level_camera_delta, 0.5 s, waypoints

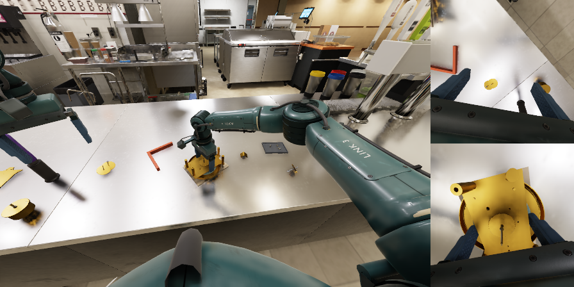R -47 471 426, 0 100 0, -62 0 78, 90. L -397 244 271, 0 100 0, -78 0 -62, 110. Base. Head -8 41. Camera 507, 0 65 76, 100 0 0

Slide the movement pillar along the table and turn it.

R502500485500547500490 L500500500 B500500500
